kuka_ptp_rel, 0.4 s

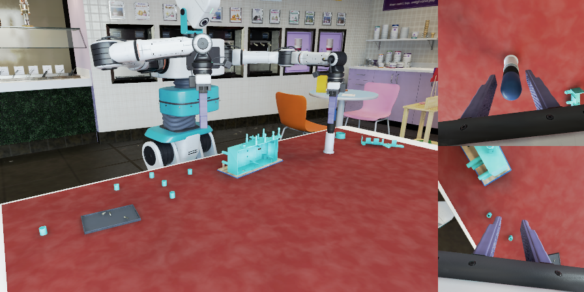R joints 99 59 -90 110 -83 96 3, 426 -277 216, 0 0 -100, 75 -66 0, 40. L joints 89 38 -89 56 -91 90 -143, 601 341 155, 1 0 -100, -32 95 0, 60. Torso joints 351. Base. Camera 1193 -997 462, -66 69 -30, 72 69 -1

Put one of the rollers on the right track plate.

R: PTP_REL {A1 -4.90, A2 4.37, A3 -7.45, A4 10.73, A5 -7.51, A6 -9.70, A7 5.99}
L: PTP_REL {A1 5.73, A2 0.55, A3 0.41, A4 1.51, A5 1.68, A6 5.62, A7 3.55}
SET_torso({t1 -2.1})
